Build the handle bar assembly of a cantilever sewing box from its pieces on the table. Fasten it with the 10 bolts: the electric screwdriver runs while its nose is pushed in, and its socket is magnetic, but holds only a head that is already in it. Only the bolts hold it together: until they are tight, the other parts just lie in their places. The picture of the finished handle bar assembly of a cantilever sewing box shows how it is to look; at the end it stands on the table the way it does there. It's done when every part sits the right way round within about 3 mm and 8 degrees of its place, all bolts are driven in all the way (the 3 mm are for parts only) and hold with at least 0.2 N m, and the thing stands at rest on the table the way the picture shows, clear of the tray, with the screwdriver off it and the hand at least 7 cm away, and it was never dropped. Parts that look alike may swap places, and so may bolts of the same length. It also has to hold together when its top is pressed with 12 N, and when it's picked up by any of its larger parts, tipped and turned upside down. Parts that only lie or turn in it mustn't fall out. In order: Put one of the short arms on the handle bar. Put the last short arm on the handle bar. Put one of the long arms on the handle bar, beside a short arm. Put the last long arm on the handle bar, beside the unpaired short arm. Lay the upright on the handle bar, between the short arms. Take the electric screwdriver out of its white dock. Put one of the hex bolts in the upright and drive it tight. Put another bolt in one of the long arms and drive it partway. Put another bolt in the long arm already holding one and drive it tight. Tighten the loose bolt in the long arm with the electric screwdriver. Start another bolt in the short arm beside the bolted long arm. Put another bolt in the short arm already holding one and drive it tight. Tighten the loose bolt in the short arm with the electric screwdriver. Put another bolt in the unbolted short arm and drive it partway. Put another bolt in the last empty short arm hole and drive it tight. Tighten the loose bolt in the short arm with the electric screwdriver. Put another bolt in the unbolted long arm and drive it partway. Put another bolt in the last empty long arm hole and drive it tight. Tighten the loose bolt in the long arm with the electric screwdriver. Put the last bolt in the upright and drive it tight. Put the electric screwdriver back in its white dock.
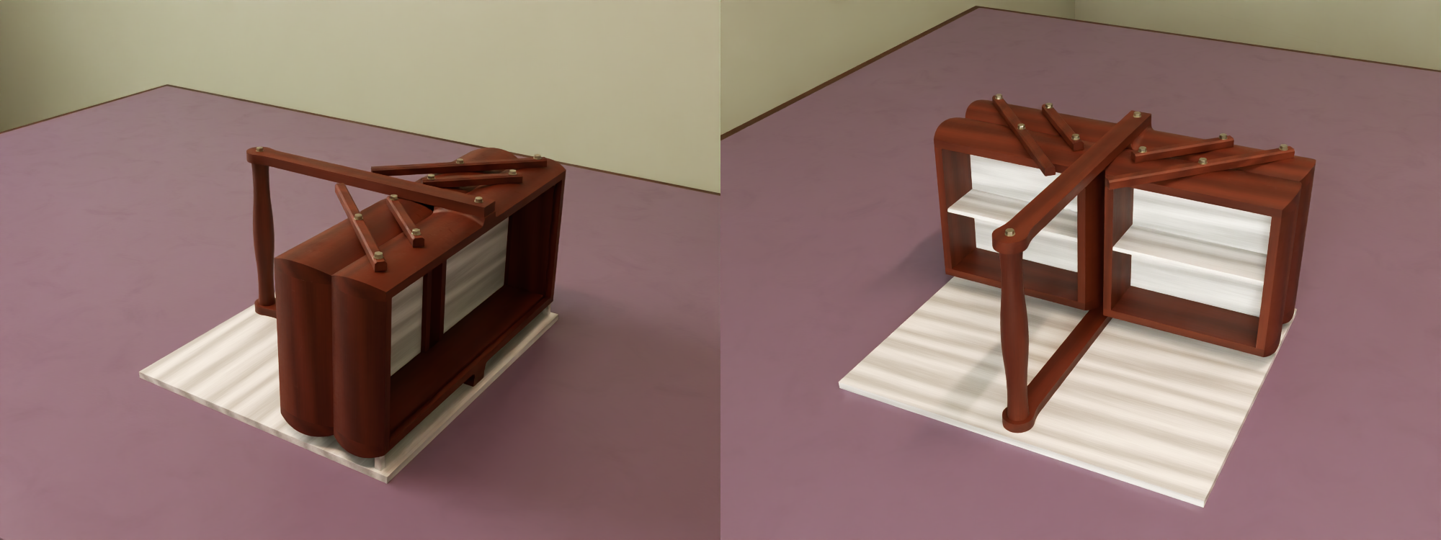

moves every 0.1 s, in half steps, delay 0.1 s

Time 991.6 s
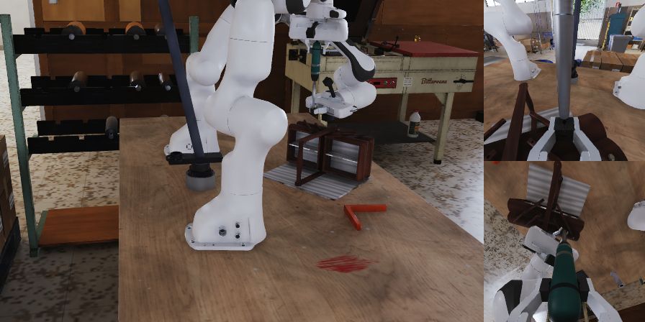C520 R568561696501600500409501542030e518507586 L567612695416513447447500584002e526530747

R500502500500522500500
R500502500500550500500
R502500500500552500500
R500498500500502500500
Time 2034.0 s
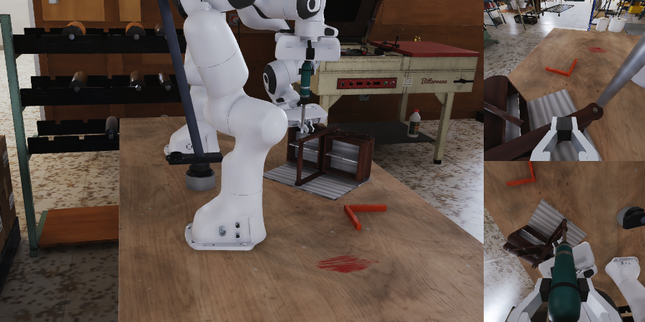C520 R554571649500600500400500504030e485506551 L562620659542543420411501454000e480504727

L460462554482524499500
L454466559478528498500
R504494501 L456462559476530498500
R509486504500504500500 L463458559476532498500
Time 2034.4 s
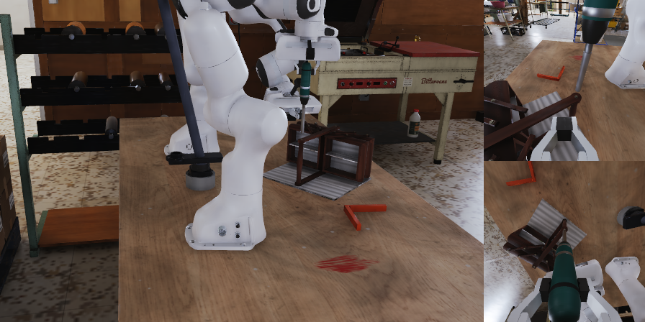C520 R554571649500600500400500504030e485506551 L553611670529531409405496469000e467503732

R518478511500508500500 L476450554476532498540
R529476524500514500500 L499444551476532498540
R536478538500518500500 L524442545474532498540
R539488551500520500500 L545448534473530499540
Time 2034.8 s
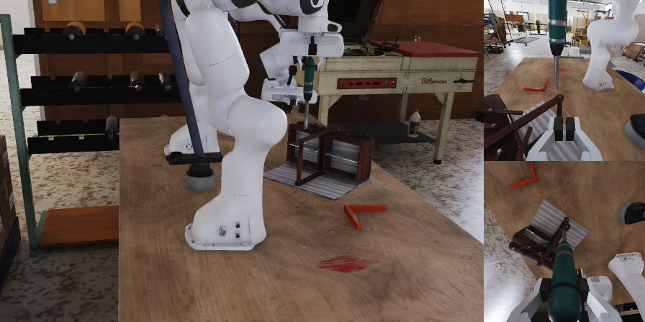C520 R557567652501600500400501510030e487505554 L548600682508515401401494491010e465502736

R539494559500518500500 L561454521473530499535
R535498558500518500500 L568460515474530498500
R529498551500516498500 L569464511474530498500
R520498536502512499500 L572464510476526498500
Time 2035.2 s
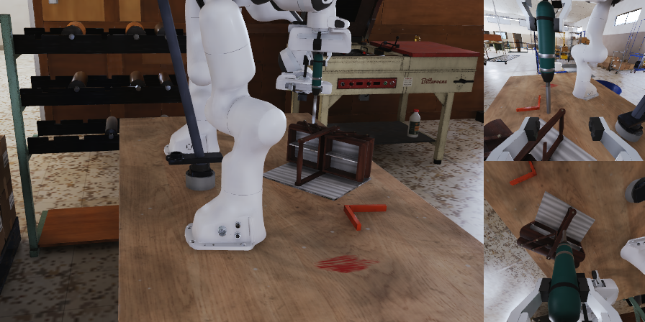C520 R564566662500600499403500522030e497503565 L558591687489499401401495511059e485505739

R511498523 L566466500478522498500
R504498509500502500500 L546470481486514499500
R501498502 L523478467492506500500
R500498500 L506484467
